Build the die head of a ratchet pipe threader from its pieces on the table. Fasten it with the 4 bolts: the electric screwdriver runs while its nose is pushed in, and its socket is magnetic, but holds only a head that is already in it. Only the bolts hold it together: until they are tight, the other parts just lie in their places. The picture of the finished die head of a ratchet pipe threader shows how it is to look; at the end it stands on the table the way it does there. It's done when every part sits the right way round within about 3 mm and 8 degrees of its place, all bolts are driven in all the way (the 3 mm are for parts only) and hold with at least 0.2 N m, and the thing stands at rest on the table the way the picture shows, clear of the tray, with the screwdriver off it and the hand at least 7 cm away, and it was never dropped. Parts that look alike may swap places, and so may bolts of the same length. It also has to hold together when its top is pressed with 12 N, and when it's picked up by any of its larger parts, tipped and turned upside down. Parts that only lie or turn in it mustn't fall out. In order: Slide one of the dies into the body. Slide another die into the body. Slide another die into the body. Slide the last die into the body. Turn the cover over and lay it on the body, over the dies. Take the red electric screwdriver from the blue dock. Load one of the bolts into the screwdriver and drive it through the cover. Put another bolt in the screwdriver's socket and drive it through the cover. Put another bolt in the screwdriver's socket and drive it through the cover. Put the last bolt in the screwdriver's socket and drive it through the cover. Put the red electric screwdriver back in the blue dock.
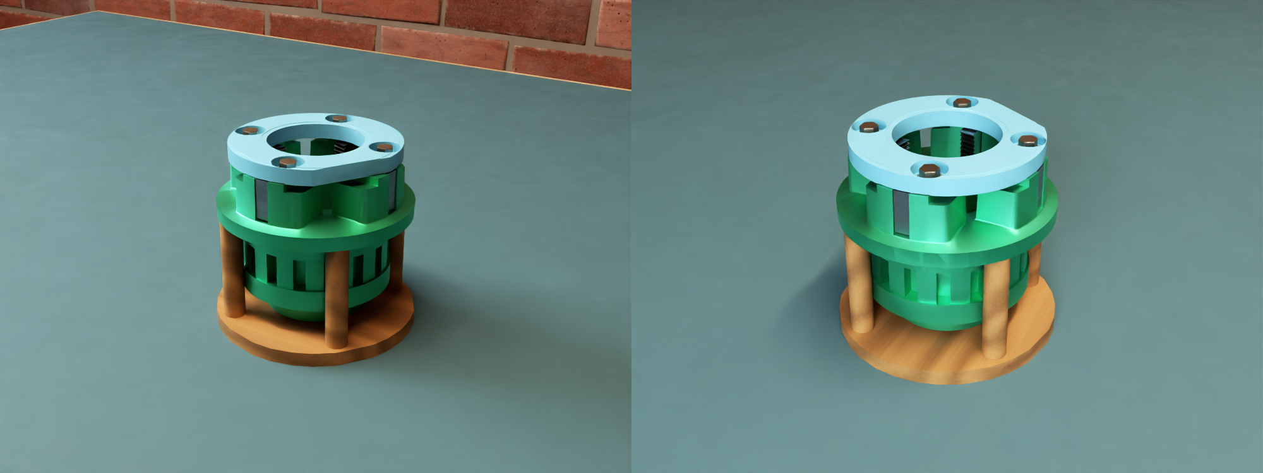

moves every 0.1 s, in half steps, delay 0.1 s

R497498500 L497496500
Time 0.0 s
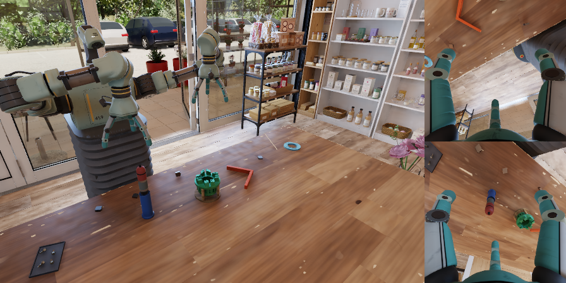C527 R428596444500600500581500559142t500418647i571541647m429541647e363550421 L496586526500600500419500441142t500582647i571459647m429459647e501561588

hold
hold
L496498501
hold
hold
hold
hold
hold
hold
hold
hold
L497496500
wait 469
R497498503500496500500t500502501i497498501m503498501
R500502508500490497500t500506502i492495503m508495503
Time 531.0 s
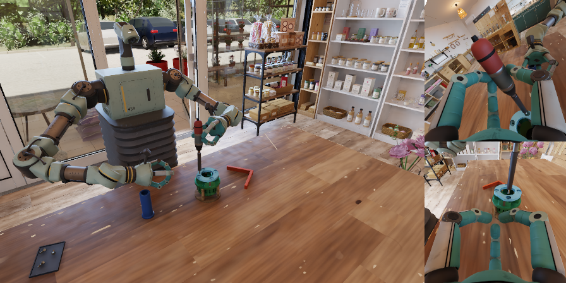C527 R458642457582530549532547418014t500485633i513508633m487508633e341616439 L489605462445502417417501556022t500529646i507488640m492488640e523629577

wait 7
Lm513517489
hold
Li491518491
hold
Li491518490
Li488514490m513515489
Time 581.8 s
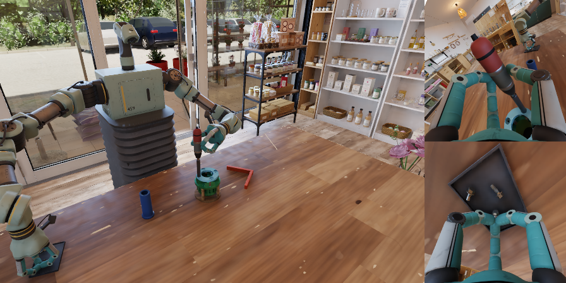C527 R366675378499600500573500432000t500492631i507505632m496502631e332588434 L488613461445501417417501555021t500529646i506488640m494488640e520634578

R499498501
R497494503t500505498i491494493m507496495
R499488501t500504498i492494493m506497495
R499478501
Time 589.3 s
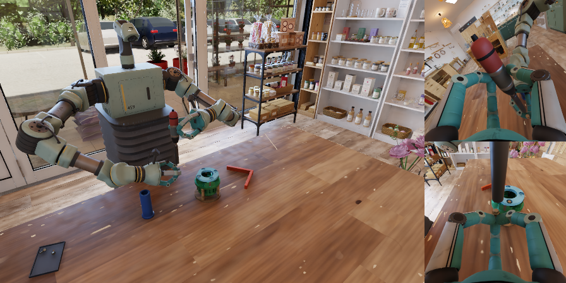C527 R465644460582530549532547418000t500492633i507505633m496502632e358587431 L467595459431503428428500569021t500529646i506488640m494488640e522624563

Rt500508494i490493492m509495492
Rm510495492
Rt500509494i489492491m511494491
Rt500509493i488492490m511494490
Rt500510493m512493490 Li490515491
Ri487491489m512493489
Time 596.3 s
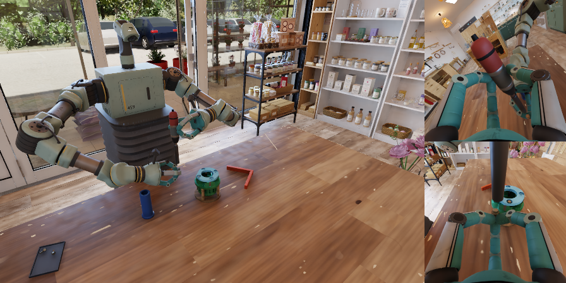C527 R465644460582530549532547418000t500492633i507505633m495502633e358587431 L467595459431503428428500569021t500529646i506488640m494488640e522624563

Ri492493494m508496494
Rt500508494i492493493m508495493
Ri491492492m509495492
Ri490492492m510495492
Rt500509493i490492491m510494491
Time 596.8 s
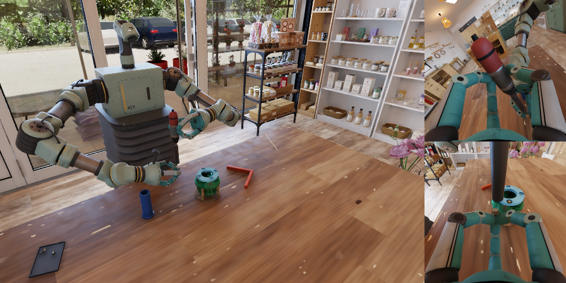C527 R465644460582530549532547418000t500492633i507505633m496502633e358587431 L467595459431503428428500569021t500529646i506488640m494488640e522624563

Rt500510493i489491491m511494491
Rt500510492i488491490m512494490
Rt500511492i488491489m512493489
hold
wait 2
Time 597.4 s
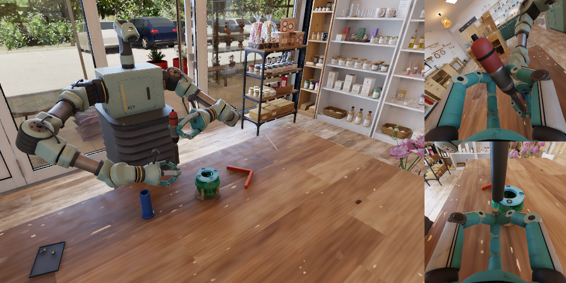C527 R465644460582530549532547418000t500492633i507505633m496502633e358587431 L467595459431503428428500569021t500529646i506488640m494488640e522624563

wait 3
Rt500510493i489491491m511494491
Rt500507495i493493494m507496494
Rt500505497i496495497m504498497
Rm505497496
Rt500506496i494494496 Lm512515488
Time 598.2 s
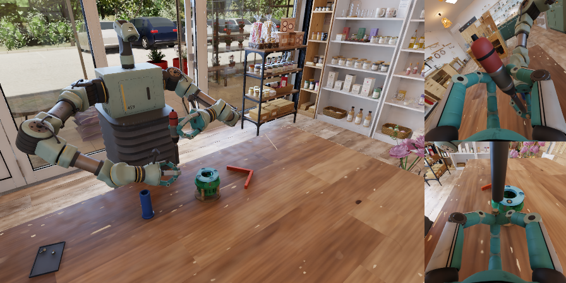C527 R465644460582530549532547418000t500492633i507505633m496502633e358587431 L467595459431503428428500569021t500529646i506488640m494488640e522624563

Ri493494495m507496495
Ri493494494m507496494
Rt500507495i492493493m508496493
Ri491493493m509495493
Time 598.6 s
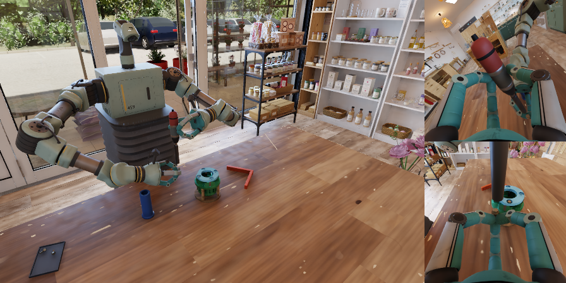C527 R465644460582530549532547418000t500492633i507505633m496502633e358587431 L467595459431503428428500569021t500529646i506488640m494488640e522624563

Ri493494494m507496494
Rt500505497i495495496m505497496
hold
hold
hold
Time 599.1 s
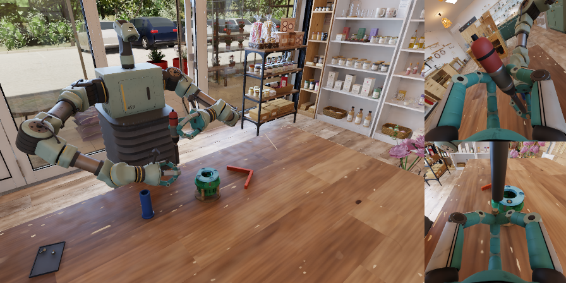C527 R465644460582530549532547418000t500492633i507505634m496502633e358587431 L467595459431503428428500569021t500529646i506488640m494488640e522624563

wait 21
Rt500504497
hold
Rt500505497
Ri494496496
hold
Lt499472487
Lt499472487
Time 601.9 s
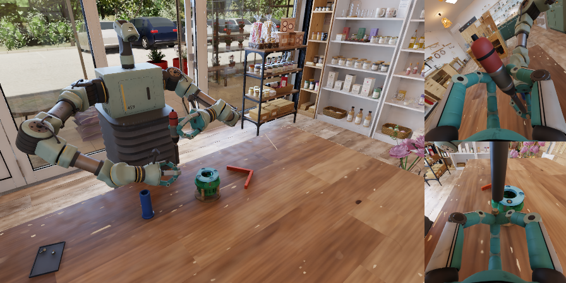C527 R465644460582530549532547418000t500492633i507505634m496502633e358587431 L467595459431503428428500569021t500529646i506488640m494488640e522624563

Lt499472487
Lt499472487
Lt499472487
Lt499472487
Lt499472487
Lt499472487
Lt499472487
Lt499472487
Lt499472487
Lt499472487
Lt499472487
Lt499472487
Lt499472487
Lt499472487
Lt499472487
Lt499472487
Lt499472487
Lt499472487
Lt499472487
Lt499472487
Lt499472487
Lt499472487
Lt499472487
Lt499472487
Lt499472487
Lt499472487
Lt499472487
Lt499472487
Lt499472487
Lt499472487
Lt499472487
Lt499472487
Lt499472487
Lt499472487
Lt499472487
Lt499472487
Lt499472487
Lt499472487
Lt499472487
Lt499472487
Lt499472487
Lt499472487
Lt499472487
Lt499472487
Lt499472487
Lt499472487
Lt499472487
Lt499472487
Lt499472487
Lt499472487
Lt499472487
Lt499472487
Lt499472487
Lt499472487
Lt499472487
Lt499472487
Lt499472487
Lt499472487
Lt499472487
Lt499472487
Lt499472487
Lt499472487
Lt499472487
Lt499472487
Lt499472487
Lt499472487
Lt499472487
Lt499472487
Lt499472487
Lt499472487
Lt499472487
L497498503t499472487
L499504504t499472487
L500510506t499472487
L502514510t499472487
L500514508t499472487
L500512506t499472487m512516489
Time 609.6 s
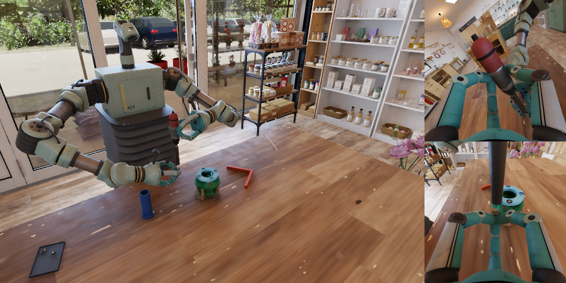C527 R465644460582530549532547418000t500492633i507505634m496502633e358587431 L467597459431503428428500569021t500529646i506488640m494488640e522625564

L499512501t499472487
L499510501t499472487
L499508501t499472487
L499506501t499472487
